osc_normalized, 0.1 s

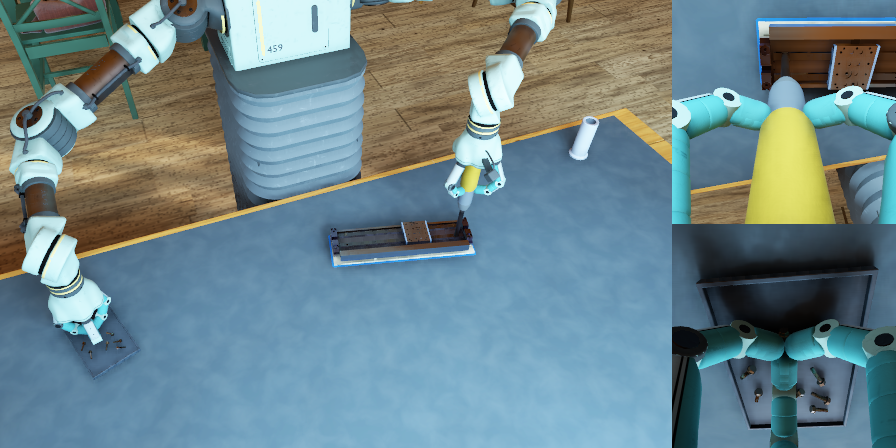R 463 -556 2, 1 0 -100, 26 97 0, 2, tips 0 -9 132, 8 5 132, -7 4 132. L 512 232 162, 1 -1 -100, 26 -97 2, 24, tips 0 23 132, 16 -9 132, -17 -9 132. Base. Camera 1218 -331 986, -63 24 -73, 36 93 0

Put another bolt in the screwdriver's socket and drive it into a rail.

[0.003, -0.003, 0.033, 0.000, 0.000, 0.000, 1.00, 0.000, 0.007, -0.004, -0.011, -0.002, -0.004, 0.007, -0.003, -0.004, 0.000, 0.000, 0.000, 0.000, 0.000, 0.000, 0.88, 0.000, 0.000, 0.000, 0.000, 0.000, 0.000, 0.000, 0.000, 0.000, 0.000, 0.000, 0.000]
